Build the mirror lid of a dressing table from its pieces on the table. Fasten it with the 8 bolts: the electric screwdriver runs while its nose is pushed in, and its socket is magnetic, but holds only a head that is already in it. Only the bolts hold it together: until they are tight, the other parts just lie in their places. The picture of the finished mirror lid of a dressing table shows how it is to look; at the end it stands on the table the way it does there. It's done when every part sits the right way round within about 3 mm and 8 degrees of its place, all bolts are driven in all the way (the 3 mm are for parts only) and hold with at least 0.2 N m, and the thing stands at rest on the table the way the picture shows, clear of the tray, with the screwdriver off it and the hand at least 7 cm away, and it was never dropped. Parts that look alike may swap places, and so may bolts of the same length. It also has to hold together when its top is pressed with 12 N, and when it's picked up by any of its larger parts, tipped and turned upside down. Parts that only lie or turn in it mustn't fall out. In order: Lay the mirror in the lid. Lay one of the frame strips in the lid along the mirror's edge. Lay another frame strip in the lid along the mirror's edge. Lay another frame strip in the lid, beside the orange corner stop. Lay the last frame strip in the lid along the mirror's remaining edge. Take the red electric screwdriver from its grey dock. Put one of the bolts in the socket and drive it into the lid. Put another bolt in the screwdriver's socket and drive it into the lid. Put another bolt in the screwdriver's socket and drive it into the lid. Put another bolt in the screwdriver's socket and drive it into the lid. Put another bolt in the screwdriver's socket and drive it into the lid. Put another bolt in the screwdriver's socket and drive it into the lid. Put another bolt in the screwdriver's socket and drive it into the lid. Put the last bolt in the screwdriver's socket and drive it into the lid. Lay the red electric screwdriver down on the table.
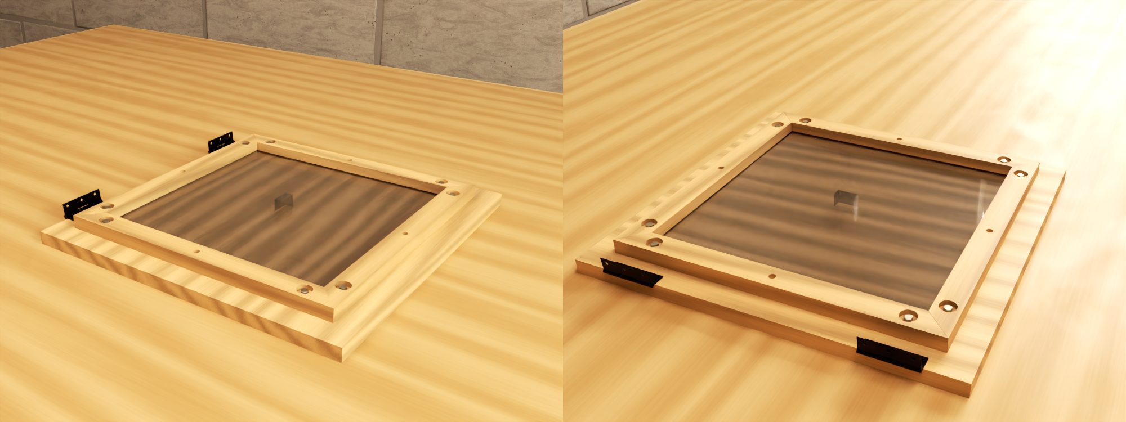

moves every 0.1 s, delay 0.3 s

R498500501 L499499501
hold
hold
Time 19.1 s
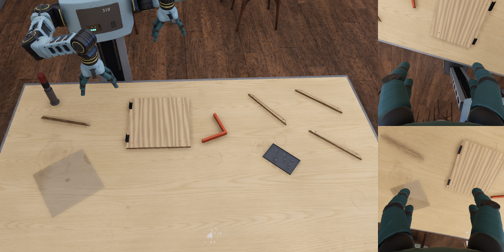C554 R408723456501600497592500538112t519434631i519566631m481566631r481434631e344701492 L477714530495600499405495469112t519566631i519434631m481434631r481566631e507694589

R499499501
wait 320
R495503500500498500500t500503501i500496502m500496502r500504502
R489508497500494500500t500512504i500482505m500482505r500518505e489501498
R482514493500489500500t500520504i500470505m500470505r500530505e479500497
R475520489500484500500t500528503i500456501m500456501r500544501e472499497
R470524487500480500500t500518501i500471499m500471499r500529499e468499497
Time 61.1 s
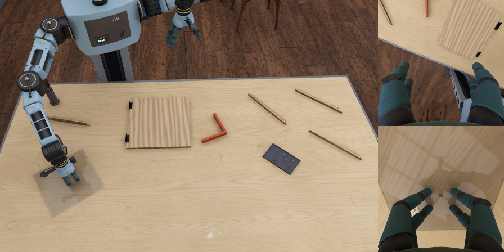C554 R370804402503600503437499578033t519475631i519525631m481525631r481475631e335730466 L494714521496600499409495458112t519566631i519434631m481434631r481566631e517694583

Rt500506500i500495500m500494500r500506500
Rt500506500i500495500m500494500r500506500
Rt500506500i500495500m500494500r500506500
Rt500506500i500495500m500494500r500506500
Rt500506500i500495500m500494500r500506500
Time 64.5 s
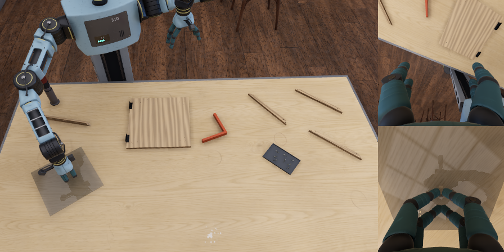C554 R370798402503600503437500577001t519492631i519509631m481505630r481495630e332727465 L494714521496600499409495458112t519566631i519434631m481434631r481566631e517694583

R551493537501484500500
R553497537501484500500
R553498537501484500500i500464473
R553498537500484499500
R553499538500484499500
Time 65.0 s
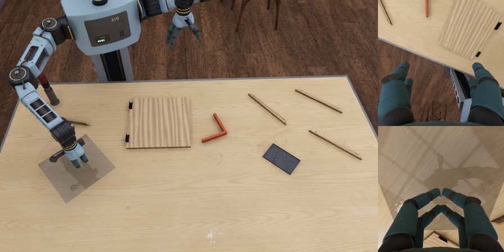C554 R384786414502600503425500566001t519492631i519509631m481505630r481495630e329723465 L494714521496600499409495458112t519566631i519434631m481434631r481566631e517694583

R553499538500484500500
R553499538500484500500
R553498538500484500500
R552498538500484499500t500525485
R552497538500484499500
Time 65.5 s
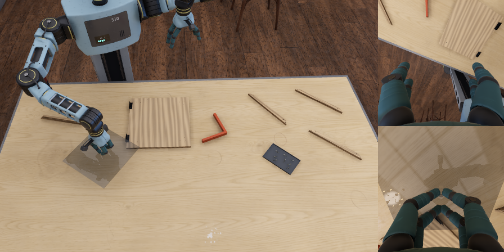C554 R406786430502600504411500546001t519492631i519509631m481505630r481495630e339724464 L494714521496600499409495458112t519566631i519434631m481434631r481566631e517694583

R552497538500484499500
R552497538500484500500
R552497538500484500500
R552497537500484500500
R550497535500484499500
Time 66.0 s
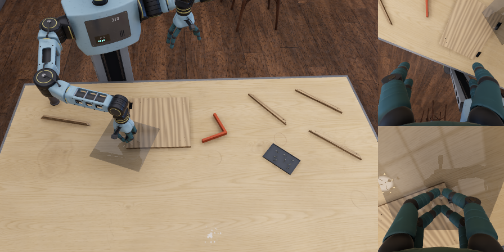C554 R429786447501600504403500523001t519492631i519509631m481505630r481495630e356725465 L494714521496600499409495458112t519566631i519434631m481434631r481566631e517694583

R548497533500485499500
R539497528499487499500
R529498522499491499500
R515498513499495499500
R506498506
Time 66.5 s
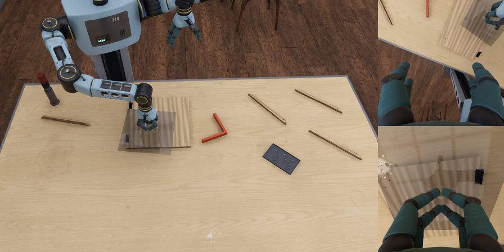C554 R451786462499600505400499498001t519492631i519509631m481505630r481495630e377725472 L494715521496600499409495458112t519566631i519434631m481434631r481566631e517694583

hold
hold
hold
hold
hold
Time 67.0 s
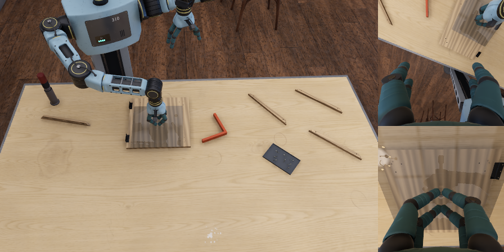C554 R458786468499600505401499490001t519492631i519509631m481505630r481495630e384725477 L494715521495600499409495458112t519566631i519434631m481434631r481566631e517694583

hold
hold
hold
Ri500464472
hold
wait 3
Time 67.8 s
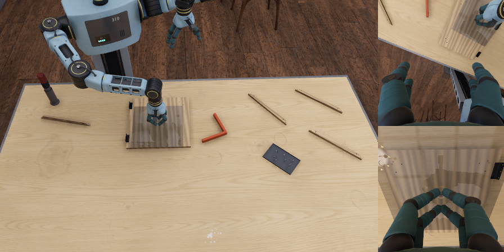C554 R458786468499600505400500490001t519492631i519509631m481505630r481495630e384725477 L494715521495600499409495458112t519566631i519434631m481434631r481566631e517694583

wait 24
Rt500525486
hold
hold
hold
hold
hold
hold
hold
hold
hold
hold
hold
hold
hold
hold
Ri500463471
hold
hold
hold
R498499502
R498503510
R498508519
R499513527
R498515531
R498516533
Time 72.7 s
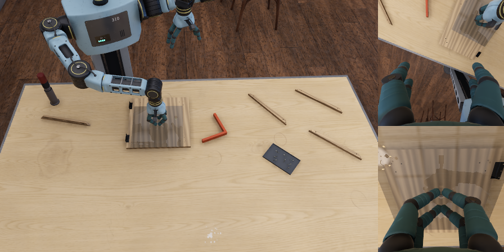C554 R458787469499600505400500490001t519492631i519509631m481505630r481495630e384725476 L494715521495600499409495458112t519566631i519434631m481434631r481566631e517694583

R497515532
R497515526
R498515518
R498513510
R499512505
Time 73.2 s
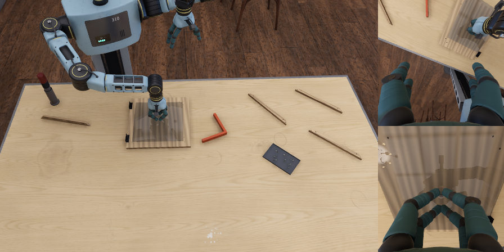C554 R458794481499600504400500490001t519492631i519509631m481505630r481495630e383729477 L494715521495600499409495458112t519566631i519434631m481434631r481566631e517694583

R499510501
R499508500
hold
hold
Rt500524486
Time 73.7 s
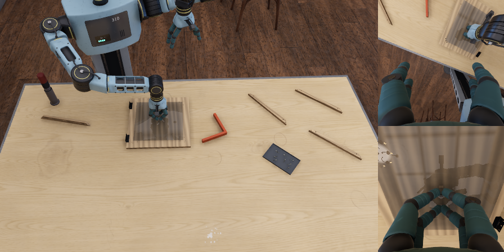C554 R458800486499600505400499490001t519492631i519509631m481505630r481495630e384732478 L494715521495600499409495458112t519566631i519434631m481434631r481566631e517694583

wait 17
R499500501
hold
R499500502
R499500503
hold
R499500503
hold
hold
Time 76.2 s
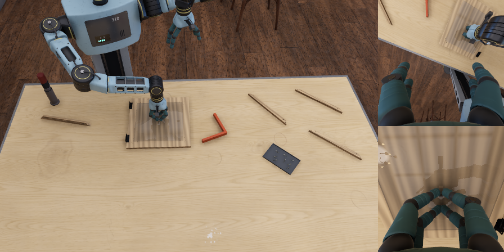C554 R458801486499600504400500490001t519492631i519509630m481505630r481495630e384732479 L494715521495600499409495458112t519566631i519434631m481434631r481566631e517694583

hold
hold
hold
hold
hold
hold
hold
Ri500463470
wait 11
Rt500516492i500473483m500477485r500523485
R499499500t500504498i500493497m500494497r500506497
Rt500498500i500502500m500502500r500498500
R499498500t500497500i500503500m500503500r500497500
Rt500494500i500506500m500507500r500493500
Rt500485499i500515499m500515500r500485500
Rt500488500i500512500
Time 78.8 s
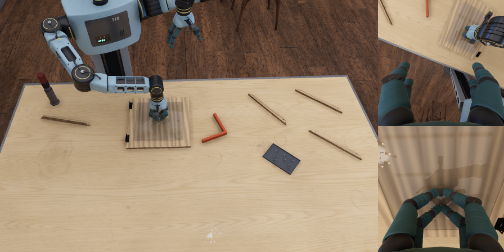C554 R458801487499600504401500490005t519490631i519511631m481507631r481493631e384732479 L494715521495600499409495458112t519566631i519434631m481434631r481566631e517694583

Rt500493500i500506500
Rr500495500
hold
hold
Rm500501500
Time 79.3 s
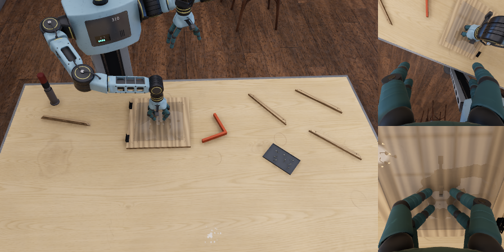C554 R458801487499600504400500490031t519477631i519523631m481521631r481479631e384732479 L494714521495600499409495458112t519566631i519434631m481434631r481566631e517694583

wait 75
R499497501 L496501500500501500500t500498501i500502501m500502501r500498501
R499491501 L490507497500505500500t500491503i500513504m500513504r500487504
R499482500 L482514493500510500500t500483504i500526505m500526505r500474505
R498474499 L472521489500515500500t500475504i500540504m500540504r500460504
R496468497499501499500 L465526487500519500500t500479501i500534500m500534500r500466500
R490463493499504499500 L460530485500522500500t500481499i500531495m500531495r500469495
R483461486499507498500 L459532485499523500500t500510496i500485495m500485495r500514495
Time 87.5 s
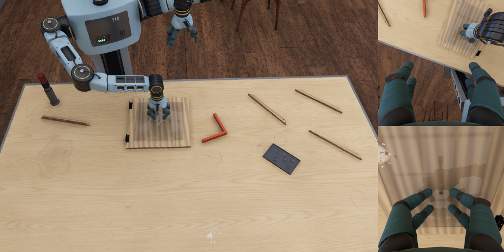C554 R458798487499600504400500490030t519477631i519523631m481523631r481477631e384731478 L492717520495600499407495463095t519557634i519445635m481445635r481555635e517694582

R474465478499511497500 L459532484499523501500t500508496i500478496m500478496
R467470473498515497500 L459531484499523501500t500487496i500499497m500499497r500501497
R463475470498517497500 L460532484500523501500t500491498i500500498m500500498r500501498e492501467
R462477469498518496500 L460533484500523500500t500500499i500503499m500503499r500498499
R462478469498518496500 L460532485499522501500t500501500i500499500m500499500r500501500
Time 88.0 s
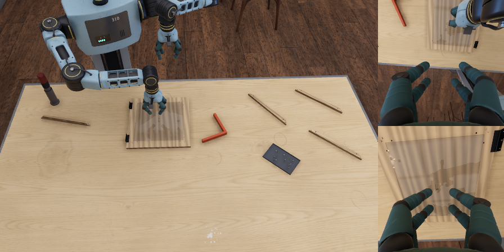C554 R454783482502600503400502497030t519477631i519523631m481523631r481477631e377724472 L476730512496600500400496494063t519544633i519465633m481465633r481535633e516694571

R463478469498518496500 L460532486499522501500t500497500i500503499m500503499r500497499
R463478470498517497500 L460531486499523501500t500488498i500515497m500515497r500485497
R463477470497517497500 L460532485499523501500t500483496i500525493m500525493r500475493
R463477470497518497500 L460532484499523501500t500476492i500535486m500535486r500464486
R463478469497518496500 L460533484499523501500t500481494i500526489m500526489r500474489e476510463
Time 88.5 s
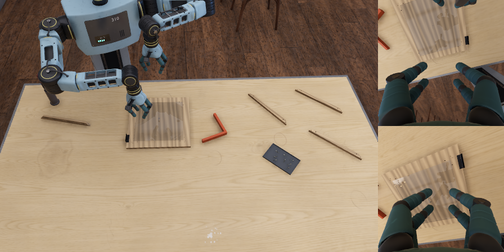C554 R439773469509600497403509523030t519477631i519523631m481523631r481477631e358720465 L458744503496600502404495528050t519534631i519467631m481467631r481533631e512695556

R464478469498518496500 L460533485499523500500t500508504i500485506m500485506r500515506
R464478469498517496500 L460532485499523500500t500512506i500480509m500484507r500517507
R464479470498517496500 L460532485499523501500i500482508m500485506
R464480470497517496500 L460532484499523501500r500506502
R464481472497518497500 L460532485499523501500i500497501
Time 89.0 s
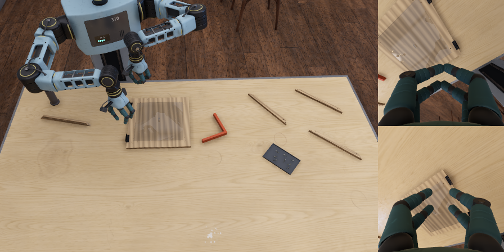C554 R425763454514599490414517548030t519477631i519523631m481523631r481477631e341716463 L440759495497600504420495559000t519512626i519496623m481493625r481507625e502700538

R464480473497518497500 L460532485499523501500
R464479472497518497500 L461532485499523501500
R465479472497517496500 L462532484498523501500e462517480
R467479473497516496500e479492508 L462532484498522500500
R470482476498514497500 L463532484498522500500
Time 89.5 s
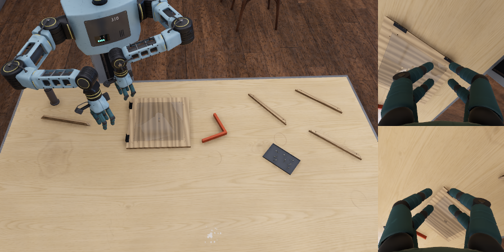C554 R410754440516597483431524568030t519477631i519523631m481523631r481477631e327714465 L421773487498600505445494583027t519522631i519478631m481478631r481522631e488707525

R477484481498511498500 L463530485499522501500
R485490488499508499500 L466528486499520501500
R493494494 L473523489499516501500
R497497499499502500500 L481516492499512501500
R500499501 L490509496
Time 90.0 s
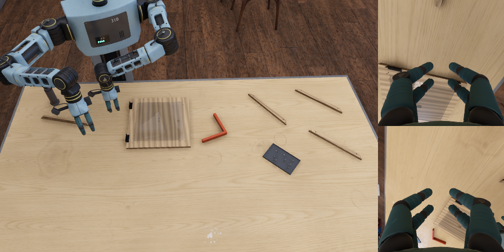C554 R396746428517596476450529581030t519477631i519523631m481523631r481477631e318711469 L402787480500600506476495597028t519522631i519478631m481478631r481522631e470715517

hold
hold
L501499501499500500500
hold
hold
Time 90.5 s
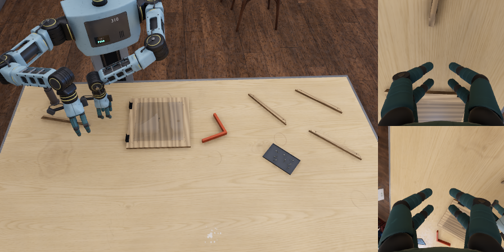C554 R394745426516595474453531583030t519477631i519523631m481523631r481477631e317710469 L394794476500600506492494600028t519522631i519478631m481478631r481522631e461720515

B500500499
B500495491
B500486475
B499476457
B498470444
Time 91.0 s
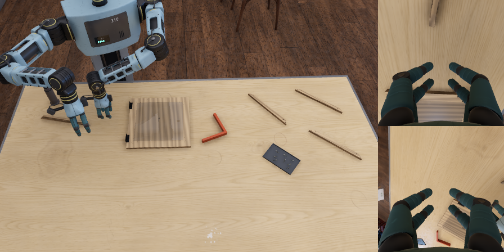C554 R394745426516595474453530583030t519477631i519523631m481523631r481477631e317710469 L393794476500600505493495600028t519522631i519478631m481478631r481522631e461720515

B497467439
B498468441
B498473450
B499481466
B500491485
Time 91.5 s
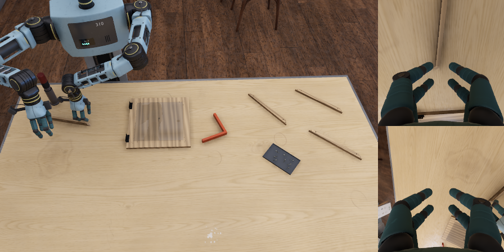C554 R354745422512595472469530590030t519477631i519523631m481523631r481477631e290710478 L363794472501600505510495599028t519522631i519478631m481478631r481522631e439720500

hold
hold
hold
hold
hold
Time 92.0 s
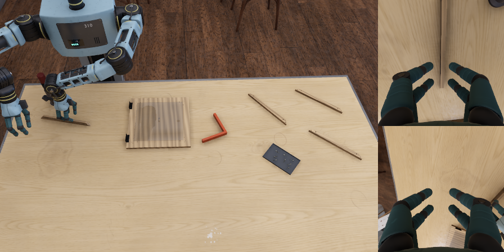C554 R337745423509595471476530592030t519477631i519523631m481523631r481477631e273710485 L349794473501600505519495598028t519522631i519478631m481478631r481522631e424720492

hold
hold
hold
hold
hold
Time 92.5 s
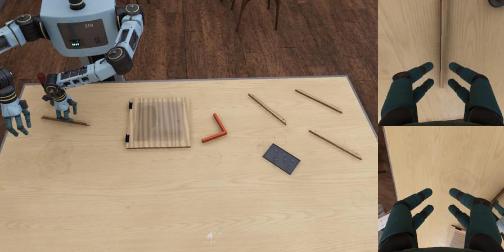C554 R336745423509595471476531592030t519477631i519523631m481523631r481477631e273710485 L349794473501600505519495598028t519522631i519478631m481478631r481522631e424720492

hold
hold
hold
hold
hold
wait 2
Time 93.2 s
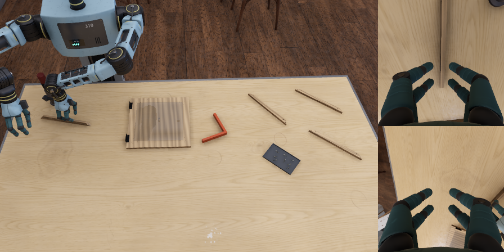C554 R337745423509595471476530592030t519477631i519523631m481523631r481477631e273710485 L349794473501600505519495598028t519522631i519478631m481478631r481522631e424720492

hold
L501503502
L501511503
L501518504
L501520504
L500518503
L500516502
L500514502
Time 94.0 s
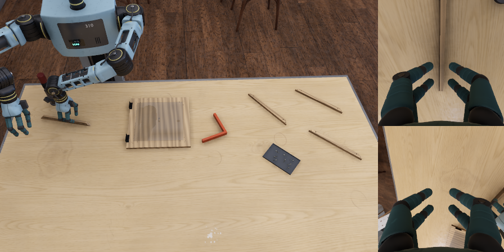C554 R337745423509595471476530592030t519477631i519523631m481523631r481477631e273710485 L349798473501600505518495598028t519522631i519478631m481478631r481522631e423722493

L501512501
L501509501
L501506501
L501502501
hold
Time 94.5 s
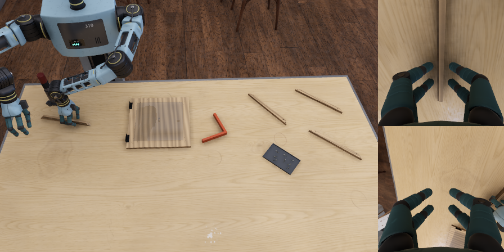C554 R337745423509595471476530592030t519477631i519523631m481523631r481477631e273710485 L349805474501600505519495598028t519522631i519478631m481478631r481522631e422726493

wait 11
Lt500496500i500505500m500505500r500495500
hold
Lt500496500i500505500
Lt500496500i500505500m500505500r500495500
Lt500496500i500505500r500495500
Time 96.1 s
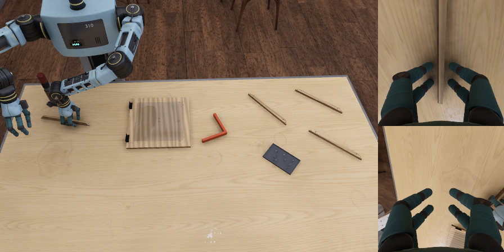C554 R337745423509595471476530592030t519477631i519523631m481523631r481477631e273710485 L349806474501600505519495598026t519521631i519479631m481479631r481521631e422726493

Lt500496500i500505500m500505500
Lt500496500i500505500m500505500r500495500
Lt500496500i500505500m500505500r500495500
Lt500499500i500504499m500503499r500497499
Lt500492496i500515493m500514493r500486493
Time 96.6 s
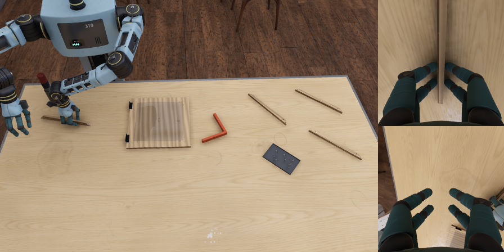C554 R337745423509595471476530592030t519477631i519523631m481523631r481477631e273710485 L349806474501600505519495598012t519515631i519486631m481486631r481514631e422726493

Lt500485492i500524486m500524487r500477487
Lt500483491i500528483m500527484r500473484
Li500526484m500526485r500474485
Li500526485
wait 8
R502499502 L501498501
R504500504499498499500 L501492502
R508501506498495498500 L501483502
R512503509497491497500 L501469501e505483497
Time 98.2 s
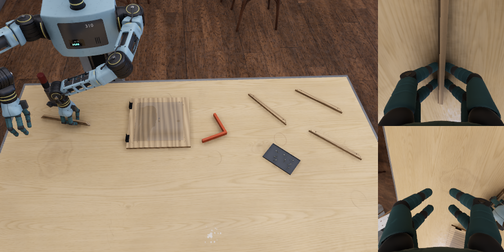C554 R337745423509595471476530592030t519477631i519523631m481523631r481477631e273710485 L349806474501600505519495598006t519512630i519490631m481489630r481511630e422726494

R515504511496489497500 L503460500501498501500
R518505512495487496500 L509457497504493502500
R520505513495486496500t500497500i500503500m500503500r500497500 L515462495507488504500
R521506513495485496500 L520473493509484505500
R520507513495485495500t500498500 L523483492511482506500
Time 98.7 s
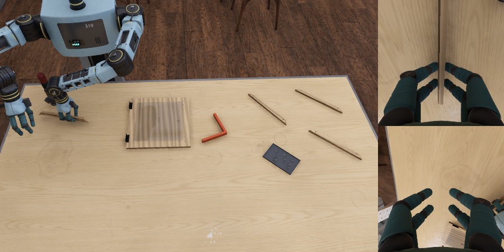C554 R340746426514594469469534589030t519477631i519523631m481523631r481477631e271711487 L349797474501600505518495598006t519511630i519490631m481489630r481511630e424722493

R519506512495485495500 L523490492511481506500t500485493
R519506512495485495500 L523492491511481506500e528503502
R520505512494485495500 L523492491511481506500
R521505513494485495500 L525492491511481506500
R521505513495485495500 L525492492511481506500
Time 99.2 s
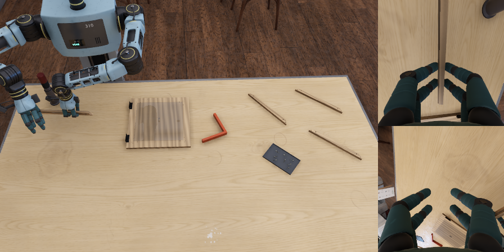C554 R348749432528590466453543577036t519474631i519526631m481526631r481474631e269714489 L358786470490598517496483598006t519512630i519490631m481489630r481511630e436719492

R520505512495486495500 L525492492511481506500
R519506512495486495500 L524492492511481506500
R519506512494485495500 L524492492511481506500
R519506513495485495500 L524492492511481506500
R520506513495485495500 L525492492510481506500
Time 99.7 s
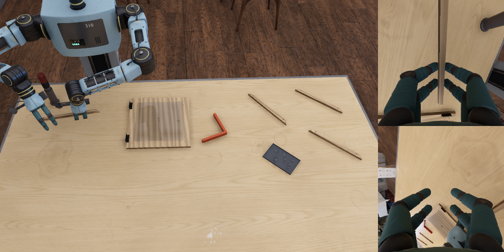C554 R356752437542585467441553561036t519474631i519526631m481526631r481474631e267716491 L369783466475593527471466589006t519512630i519490631m481489630r481511630e449721494

R520506513495485496500 L525492492510481506500
R520506513494485496500 L525492492511481506500
R520506513494486495500 L524492492511481506500
R520506512495486495500 L524492492511481506500e521502512
R520508511496487495500 L524492493511481506500
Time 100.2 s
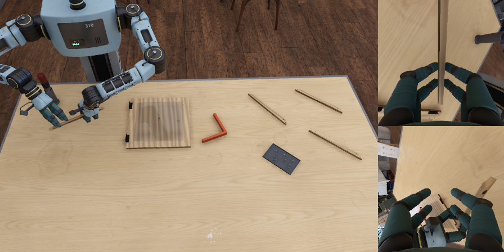C554 R364755443555579471433562542036t519474631i519526631m481526631r481474631e266719491 L380780463457585532451449571006t519512630i519490631m481489630r481511630e461724499

R520510509496488496500 L524492493510481506500
R519512506497491497500 L524493493510482506500
R518512502498494498500e510505491 L522493493509483505500
R517513499 L518494494508486504500
R516513498499498500500 L512496497506490503500
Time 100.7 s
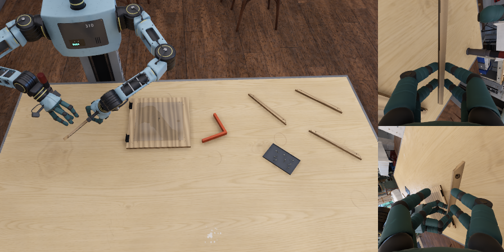C554 R372758448565573478431569523036t519474631i519526631m481526631r481474631e268722490 L391777459441575530439434544006t519512630i519490631m481489630r481511630e471726505

R513512497 L507497499
R510511497499500500500 L503498500501498501500
R506507499
hold
L500500501500500500500
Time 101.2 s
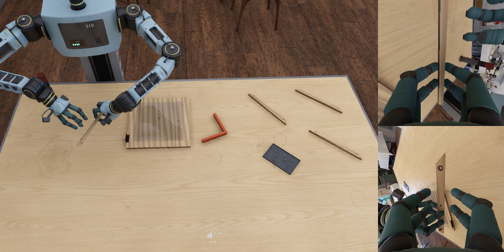C554 R379764447567571481431570517036t519474631i519526631m481526631r481474631e273725486 L398775457431568525437426525006t519511630i519490631m481489630r481511630e477727510

hold
hold
hold
hold
hold
hold
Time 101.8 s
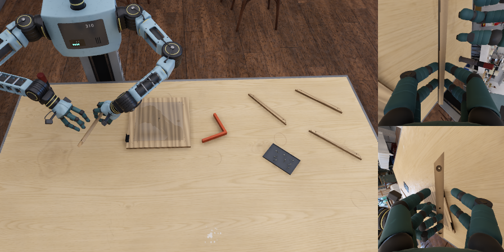C554 R381766447567571480431570517036t519474631i519526631m481526631r481474631e274726486 L398775457431567525437426524006t519512630i519490630m481489630r481511630e477727510

hold
hold
Li500526484
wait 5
R501500501
R505503499
R510507497500501501500
R512509495 L500499501
R512509496
R510508497
R509507499499500500500 Lm500526484
R505505499
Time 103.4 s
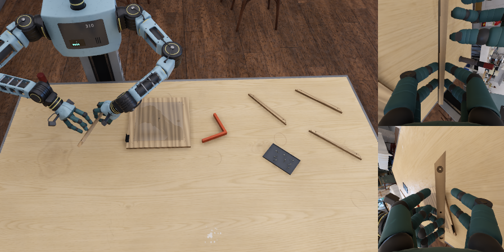C554 R384769445567572480430570518036t519474631i519526631m481526631r481474631e277727484 L398775457431568525437426524006t519512630i519490630m481489630r481511630e477727510

hold
Lm500526485
hold
hold
hold
